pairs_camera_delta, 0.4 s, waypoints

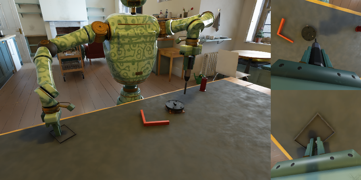R -364 200 721, 1 91 41, 29 39 -87, 10. L 289 -122 833, 0 91 42, 90 -19 40, 32. Base. Camera 1252, -1 -91 -41

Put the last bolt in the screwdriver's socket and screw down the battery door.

R: position x=+0 y=-2 z=+0 grip=-4 | L: position x=+0 y=-1 z=+0 grip=-32 | base forward=+0 left=+0 turn_left=+0.0
